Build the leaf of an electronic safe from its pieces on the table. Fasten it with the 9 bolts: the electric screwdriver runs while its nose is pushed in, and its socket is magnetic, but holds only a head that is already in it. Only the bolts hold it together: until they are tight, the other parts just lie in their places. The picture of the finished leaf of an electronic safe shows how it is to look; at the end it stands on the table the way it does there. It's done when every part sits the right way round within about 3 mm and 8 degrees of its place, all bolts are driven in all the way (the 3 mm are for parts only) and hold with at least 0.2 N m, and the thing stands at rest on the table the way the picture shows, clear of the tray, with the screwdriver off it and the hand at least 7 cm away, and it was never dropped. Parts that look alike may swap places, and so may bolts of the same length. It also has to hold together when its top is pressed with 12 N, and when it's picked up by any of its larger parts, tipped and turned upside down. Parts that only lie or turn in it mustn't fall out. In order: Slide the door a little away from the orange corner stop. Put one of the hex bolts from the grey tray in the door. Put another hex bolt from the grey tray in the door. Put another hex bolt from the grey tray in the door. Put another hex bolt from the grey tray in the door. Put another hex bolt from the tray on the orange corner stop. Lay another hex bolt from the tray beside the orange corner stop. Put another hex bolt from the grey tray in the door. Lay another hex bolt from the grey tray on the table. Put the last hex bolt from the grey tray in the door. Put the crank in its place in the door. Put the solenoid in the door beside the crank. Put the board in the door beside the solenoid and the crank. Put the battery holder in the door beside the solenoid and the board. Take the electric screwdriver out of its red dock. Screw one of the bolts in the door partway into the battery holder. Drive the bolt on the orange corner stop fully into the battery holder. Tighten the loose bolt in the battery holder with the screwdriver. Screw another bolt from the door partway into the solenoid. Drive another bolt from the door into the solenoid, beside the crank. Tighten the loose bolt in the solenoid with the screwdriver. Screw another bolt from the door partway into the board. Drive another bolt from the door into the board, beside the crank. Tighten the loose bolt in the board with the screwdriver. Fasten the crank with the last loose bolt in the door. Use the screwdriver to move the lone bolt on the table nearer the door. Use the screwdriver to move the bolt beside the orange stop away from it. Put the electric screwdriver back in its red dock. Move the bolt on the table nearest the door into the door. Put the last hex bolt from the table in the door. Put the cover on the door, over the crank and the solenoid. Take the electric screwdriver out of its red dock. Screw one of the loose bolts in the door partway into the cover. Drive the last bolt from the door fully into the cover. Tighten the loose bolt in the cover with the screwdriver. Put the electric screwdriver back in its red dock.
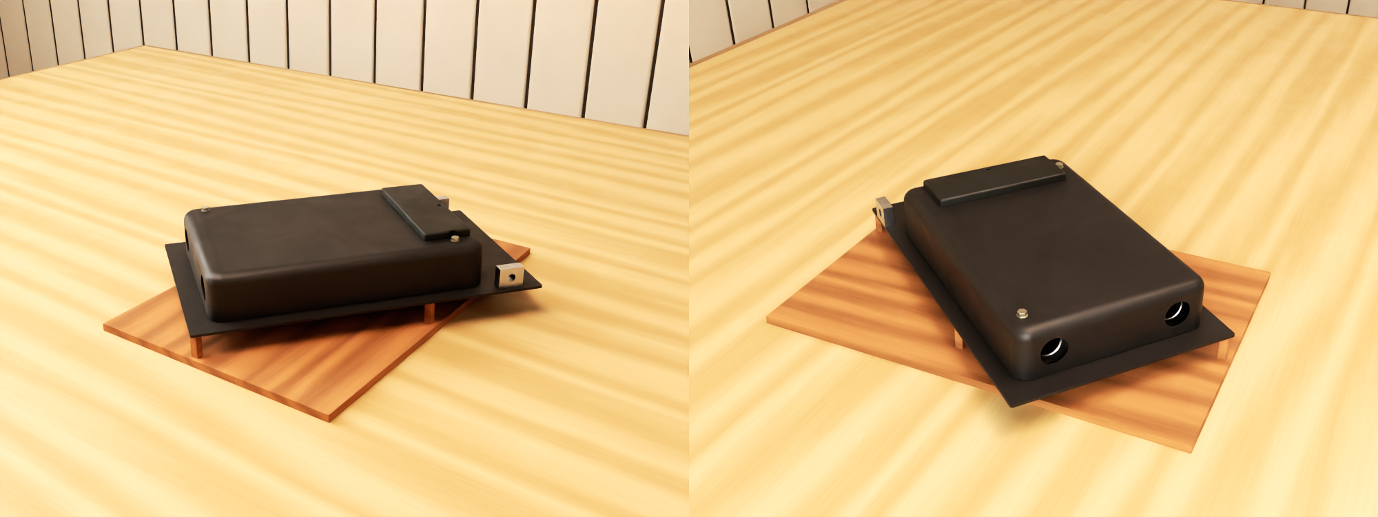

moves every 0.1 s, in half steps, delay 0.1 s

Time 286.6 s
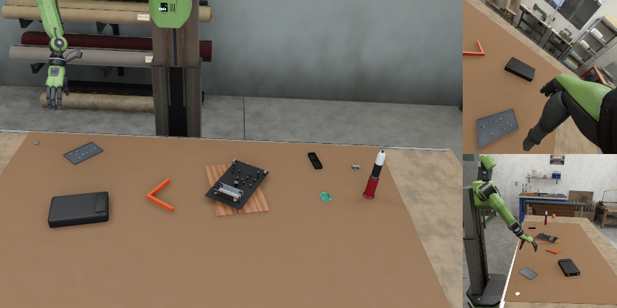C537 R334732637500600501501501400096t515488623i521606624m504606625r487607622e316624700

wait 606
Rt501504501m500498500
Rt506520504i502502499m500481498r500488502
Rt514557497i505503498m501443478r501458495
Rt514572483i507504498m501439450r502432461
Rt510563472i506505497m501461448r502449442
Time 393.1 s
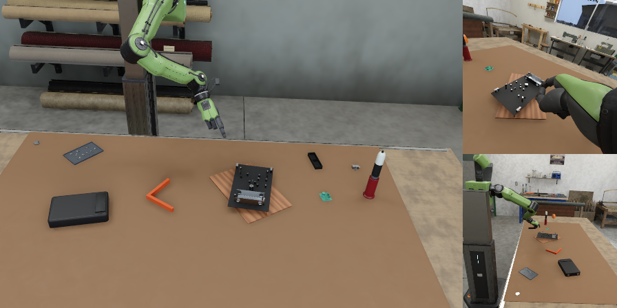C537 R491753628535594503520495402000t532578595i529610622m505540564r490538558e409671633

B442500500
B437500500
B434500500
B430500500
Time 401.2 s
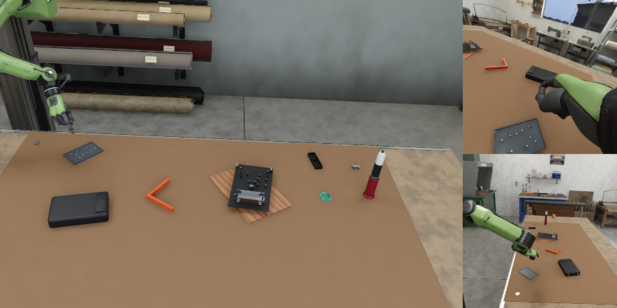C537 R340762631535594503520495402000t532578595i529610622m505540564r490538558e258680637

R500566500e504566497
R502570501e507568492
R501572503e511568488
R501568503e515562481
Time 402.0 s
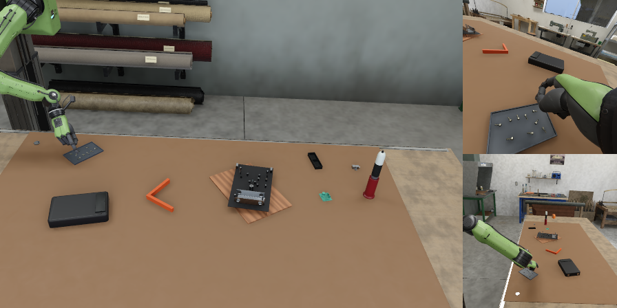C537 R340786631534594505521497402000t532578595i529610622m505540564r490538558e255705640

Re522502473
hold
hold
hold
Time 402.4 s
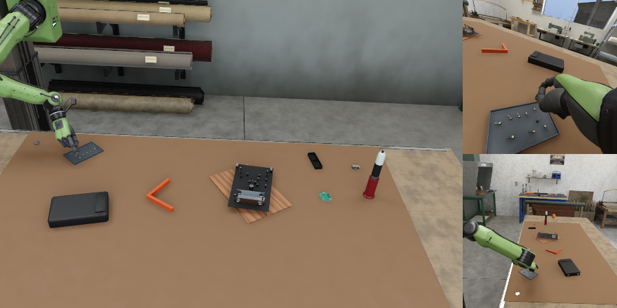C537 R340787631535594503520495402000t532578595i529610622m505540564r490538558e258705636

hold
R500502500
hold
Rt500490511i497499501m500500501
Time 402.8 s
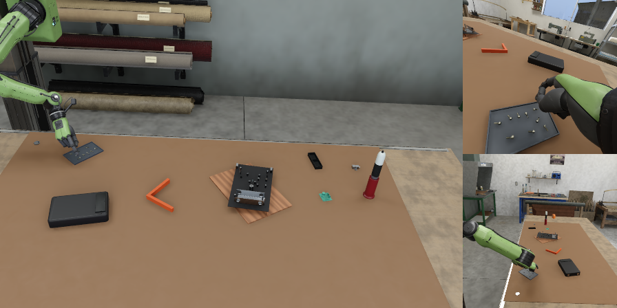C537 R340788631535594503520495402000t532578595i529610622m505540564r490538558e258705637

Rt496465527i492498502m501501504r500501502
Rt490437530i491497502m501502507r500501504
Rt486426516i491496501m501501506r500502506
Rt487445502i494497500m500502505r500502506
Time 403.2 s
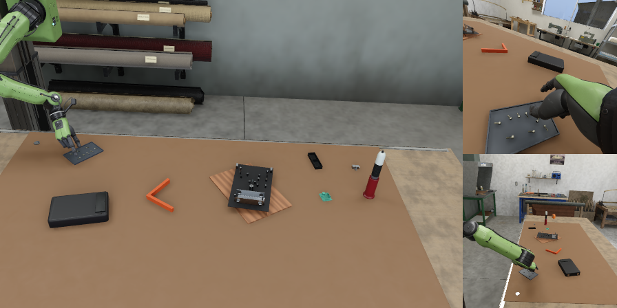C537 R340788631535594503520495402028t526532626i520608623m506542570r490538561e258705637

Rt491470496i496499500m500502504
Rt496488497
hold
hold
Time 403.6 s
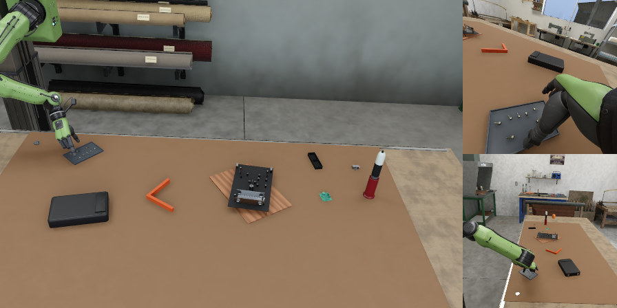C537 R340788631535594503520495402071t515489623i515606623m506544574r490540566e258705637

R500506500500498500500t500512501i500493502
R502520497502494501500t500516500i500488502
R505524496502492501500t499516495i500488501
Rt499513489i500488495
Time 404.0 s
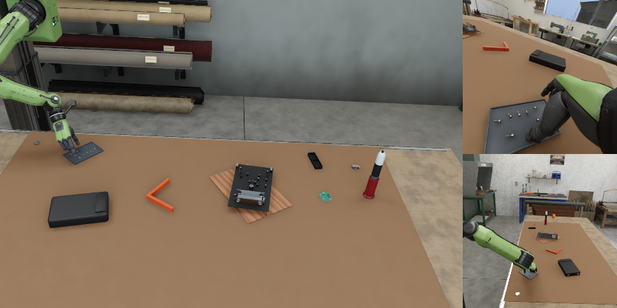C537 R340790631534594504523496403053t516502624i515596626m506544574r490540566e257707638

R501504498t501512484i500489489
R500500500t501511488i501488483
Rt501512493i501490487
Rt501510498i501490494
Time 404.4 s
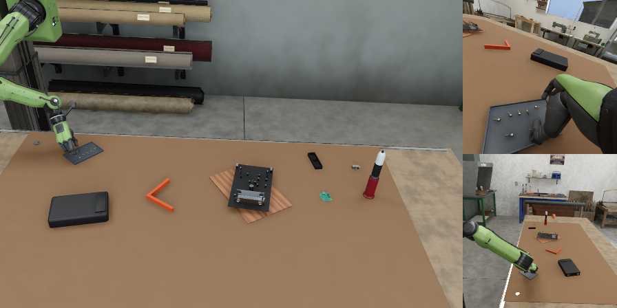C537 R340791630534594505524497403026t516519607i516577609m506544574r490540566e256709639

Rt501511499i501490499
Rt501507500i502488500
Ri501489500
Rt501502500i501495500
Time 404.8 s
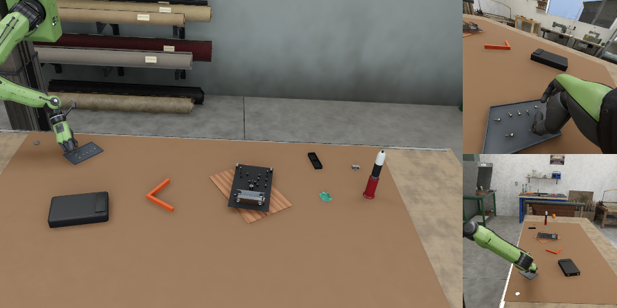C537 R340791630534594505524497403009t517530607i518564608m506544574r490540566e256709639

Rt500502500i500499499
Rt500502497i501492496m500500498r500500498
Rt501510494i503484492m500500497r500500497
Rt502517490i504480488m500500497r500500497
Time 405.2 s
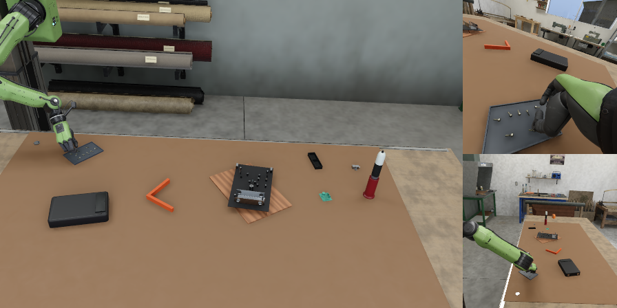C537 R340791630534594505524497403003t518533605i519558606m506544573r490540565e256709639

Rt502514494i502489494m500500497r500500497
Rt499496504i498510506m500500503r500500503
Rt499495504m500500502
Ri498509504m500500502r500500503
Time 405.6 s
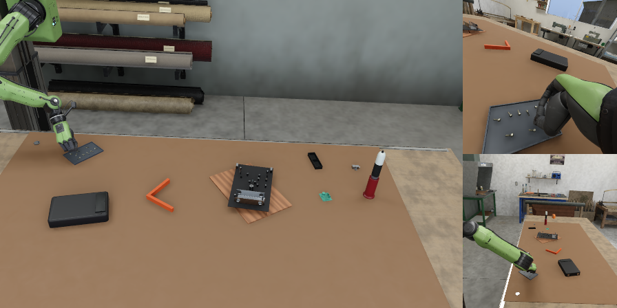C537 R340791630534594505524497403000t518537605i519557607m506544573r490540566e256709639

Rm500500501
hold
hold
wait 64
R504504500
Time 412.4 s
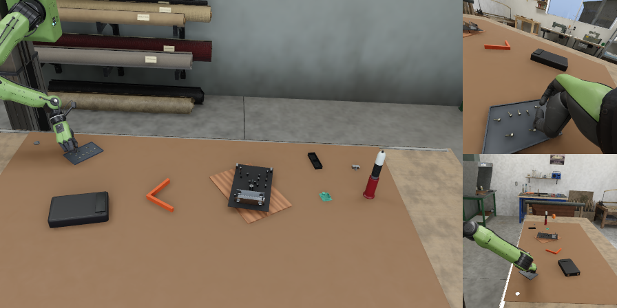C537 R340791630534594505524497403003t517534606i518560608m506544574r490540566e256709639

R512512500501500498500
R519518504
R519520506
R518518508501500498500
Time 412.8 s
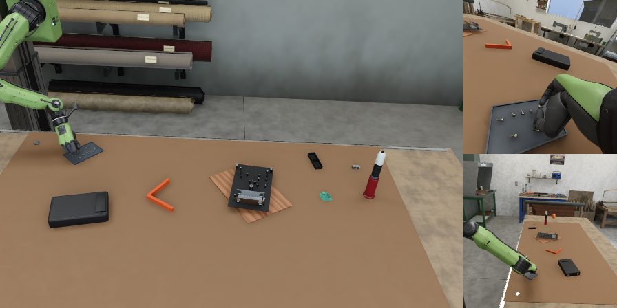C537 R343794631534594506524497403003t517534606i518560608m506544574r490540566e255715642

R514516508
R510514506500496500500
R506514501500494500500
R502512501500494500500
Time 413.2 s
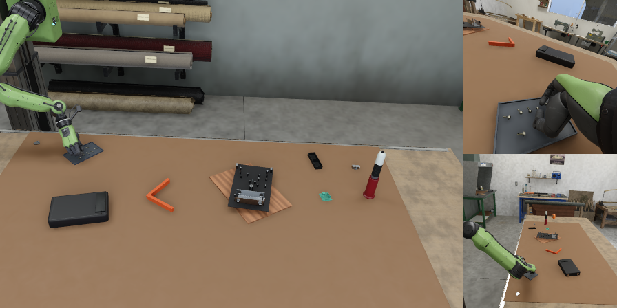C537 R346797632534594507526498403003t517534606i518560608m506544574r490540566e255722646

R500510500500496500500
R500508500500496500500
R500506500500496500500
R500504500
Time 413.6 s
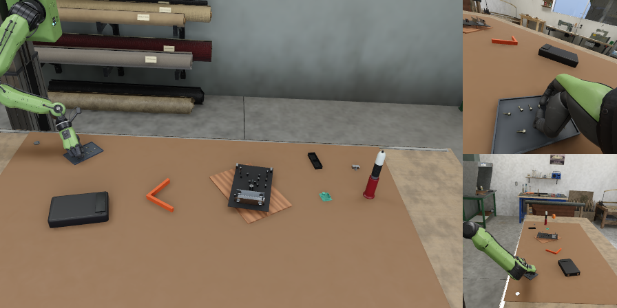C537 R346800632534594509529498404003t517534606i518560608m506544574r490540566e255724648

hold
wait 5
R500502500500498500500
hold
R499500502
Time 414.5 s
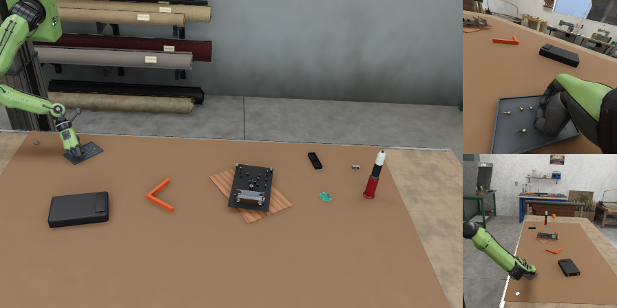C537 R346800632533594509530499405003t517534606i518560608m506544574r490540566e255724648

hold
hold
hold
Rt500502500i500497500
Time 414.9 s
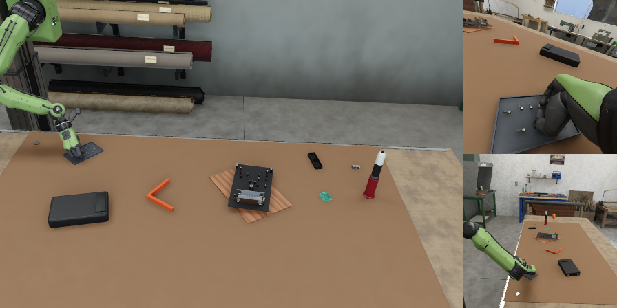C537 R346800632533594509530499405003t517534606i518560608m506544574r490540566e255724648

Rt500505500i501495500
Ri501495500
Ri501495500
Ri500495499
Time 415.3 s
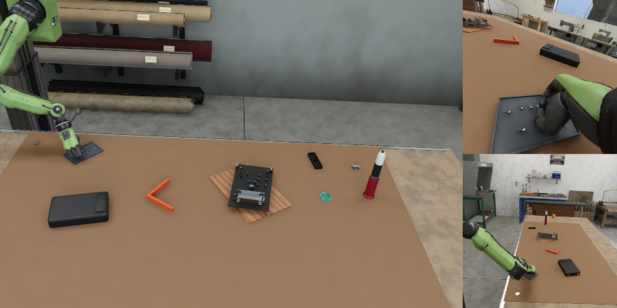C537 R346800632533594509530499405000t517538606i519556608m506544574r490540566e255724648

R500502500
Rt500503500i500497500
R500502500t500499500i500500501
Rt500501499i500498498r500500499
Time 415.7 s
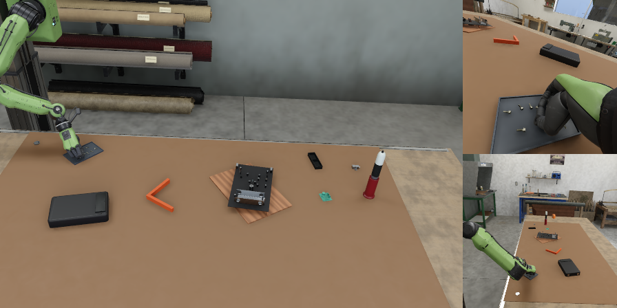C537 R346800632533594509530499405000t518539606i519553608m506543574r490540566e255724648

Rt500503498i501495497m500500497r500500497
Rt500505497i501494496
Rt501505498m500500497r500500497
Rm500500497r500500497
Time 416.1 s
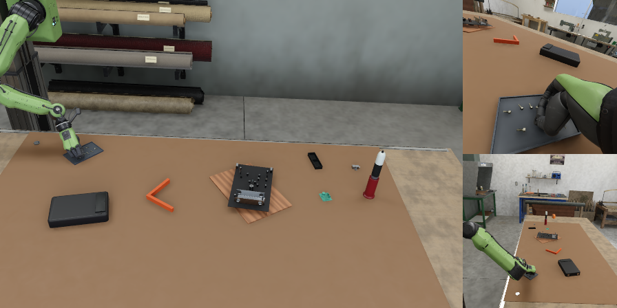C537 R346800632533594509530499405000t518539606i519552608m506544572r490540564e255724648

Rm500500497r500500497
Rm500500497r500500497
R502500501m500500497r500501497
R502496501m500500497
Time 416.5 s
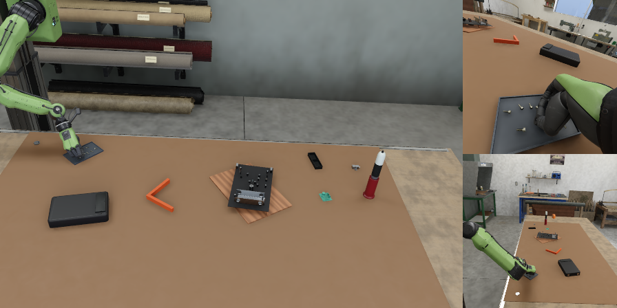C537 R346800632533594509530499405000t518539606i519552608m506544568r490540560e255724648

R502490501m500500497r500501498
R500484500498500499500m500500497r500501498
R498478499m500501498
R499474497498500499500r500501499
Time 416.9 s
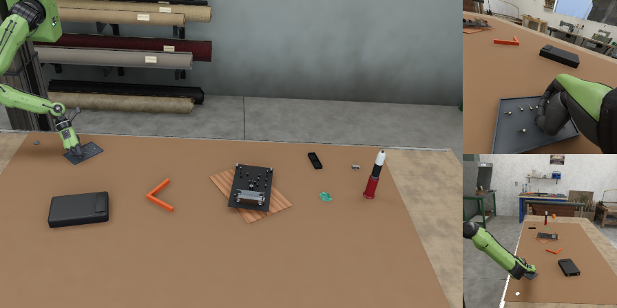C537 R346799632534594509530498405000t518539606i519552608m507544564r490542557e255722647

R499468497497500496500m500501499
R502462501
R502470501
hold
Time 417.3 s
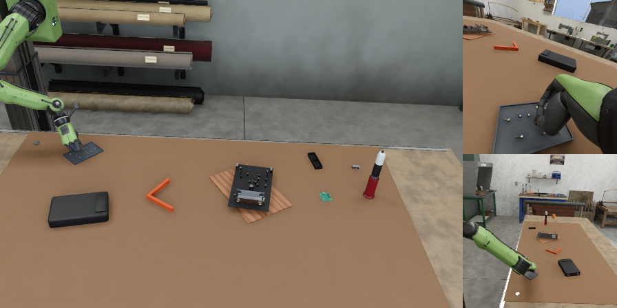C537 R346792632535593508530496405000t518539606i519552608m507545563r490543556e256714641

R500498500500500500500
hold
hold
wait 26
R500496500
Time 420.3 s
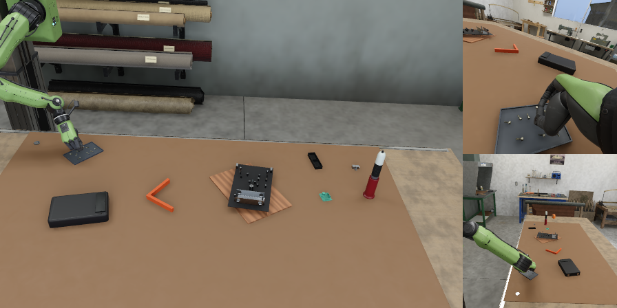C537 R346790632536593507530496405000t518539606i519552608m507545562r490543556e257712640

R500484500e501482498
R500468500e501468498
R500452500e499454502
R499444502e499444502
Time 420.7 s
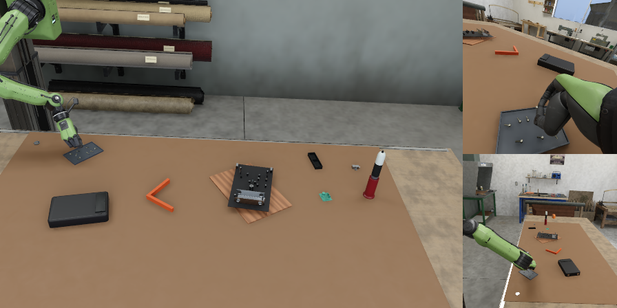C537 R346786632536593507530496405000t518539606i519552608m507545562r490543556e257709640

R500436500e498438503
R502436501e497438505
R502438501e494442510
R500446500e490450513
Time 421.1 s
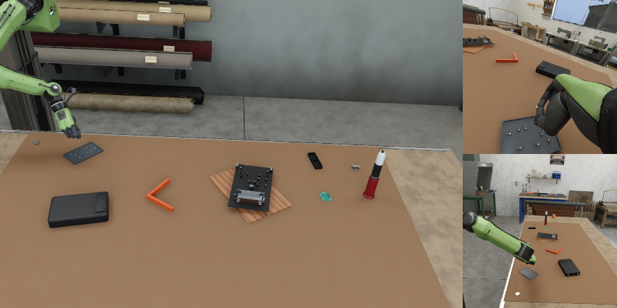C537 R346773632536593506530495405000t518539606i519552608m507545562r490543556e258696638

R498458499e488462516
R498474499e488480516
hold
hold
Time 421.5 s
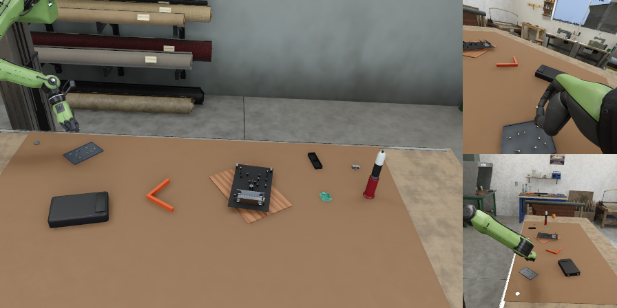C537 R346766632536593507530496405000t518539606i519552608m507545562r490543556e257688640

hold
hold
hold
hold
B501500500
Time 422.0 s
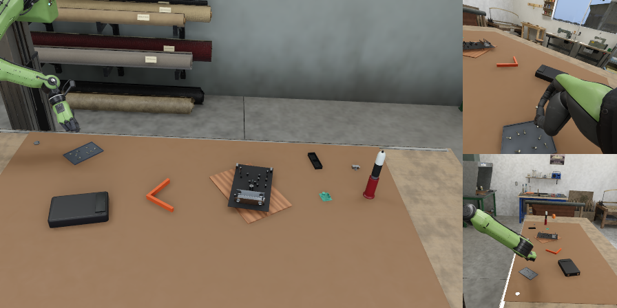C537 R346766632536593507530496405000t518539606i519552608m507545562r490543556e257688640

B505500500
B510500500
B516500501
B522500501
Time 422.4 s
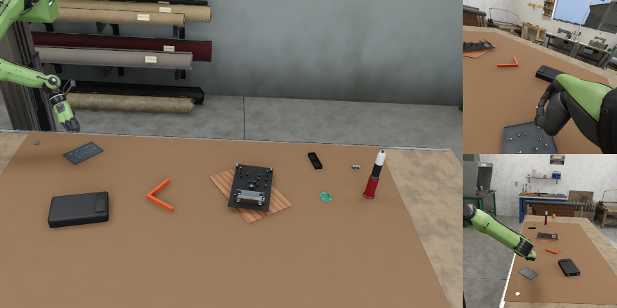C537 R348766632536593507530496405000t518539606i519552608m507545562r490543556e261688640

R503500502 B527500501
B532500502
R503500502 B538500502
B543500502
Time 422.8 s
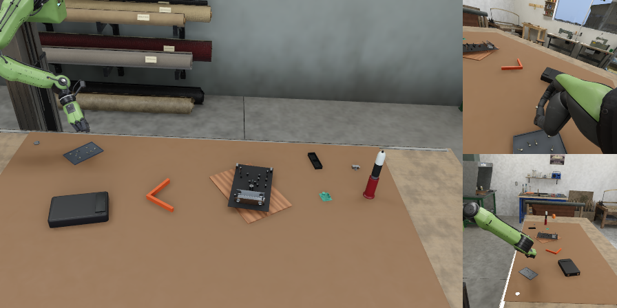C537 R361766632536593507531496405000t518539606i519552608m507545562r490543556e274688640

B547500502
Rt500505498 B551500503
R502500501500498500500 B556500503
Rt500505497 B560500503
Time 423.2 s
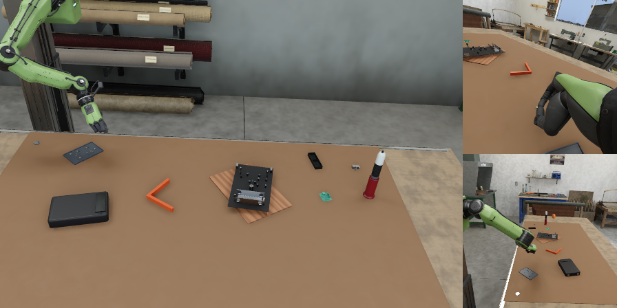C537 R379766632536593507531496405000t518539606i519552608m507545562r490543556e289688639

B563500503
B566500503
R502500501 B569500503
B572500503
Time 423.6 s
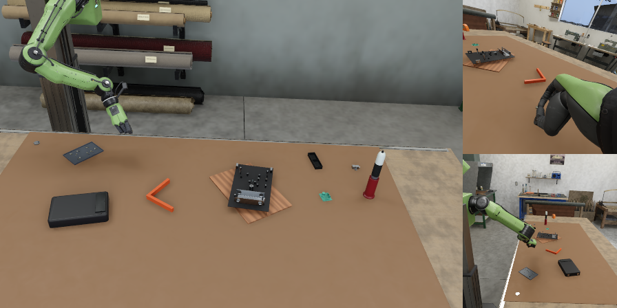C537 R409766633536593508533496406000t518539606i519552608m507545562r490543556e324688639

B574500503
B576500504
R502500501 B577500504
B578501504
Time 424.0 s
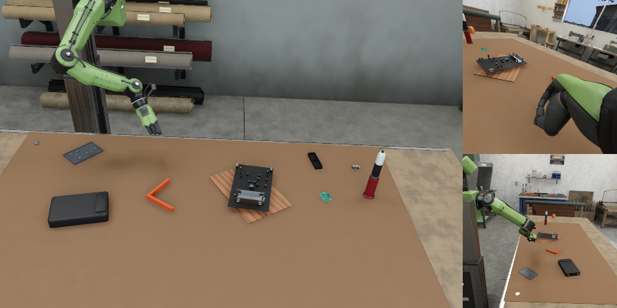C537 R441766634536593508534496406000t518539606i519552608m507545562r490543556e356688639

B579500503
B579500502
R498500499 B578500502
R499500502 B577501504
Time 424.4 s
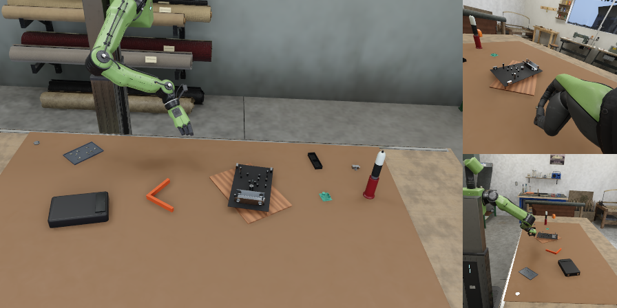C537 R471766635536593509534496406000t518539606i519552608m507545562r490543556e381688639

B576501504
B575500503
R498498499 B573500501
B570500502
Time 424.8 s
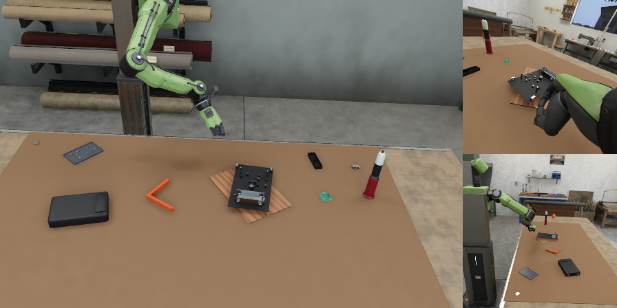C537 R504766636535593509535496407000t518539606i519552608m507545562r490543556e414689640

B568500503
R499500502 B565500503
B561500503
B558500503
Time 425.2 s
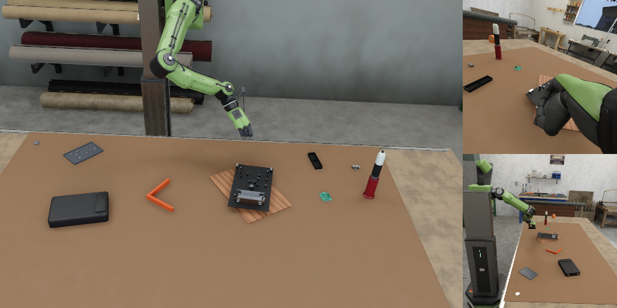C537 R536766638535593509536496407000t518539606i519552608m507545562r490543556e449688641

B554500503
B550500503
B545500502
R498498499 B540500502
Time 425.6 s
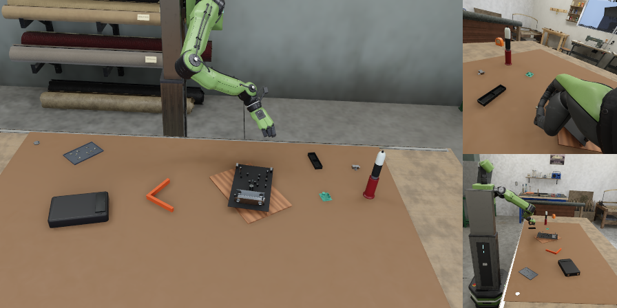C537 R557766639535593510537496407000t518539606i519552608m507545562r490543556e467688641

B535500502
R496498500 B529500501
B524500501
R496498500500502500500 B519500501
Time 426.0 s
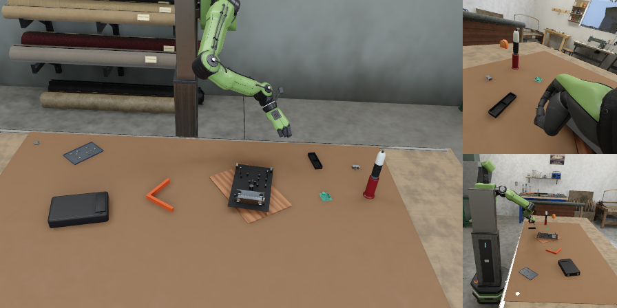C537 R572766640535593510537496407000t518539606i519552608m507545562r490543556e482688642

B514500500
R498500499 B508500500
hold
hold
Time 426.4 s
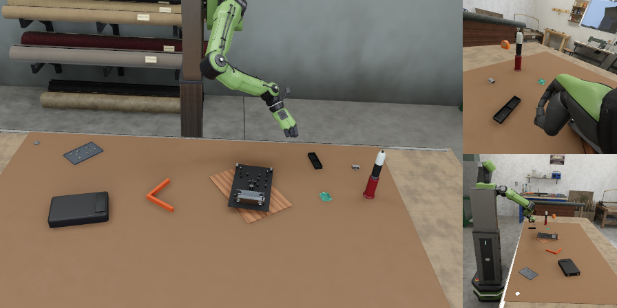C537 R578766640535593510536496407000t518539606i519552608m507545562r490543556e489688642

hold
R498498499
hold
hold
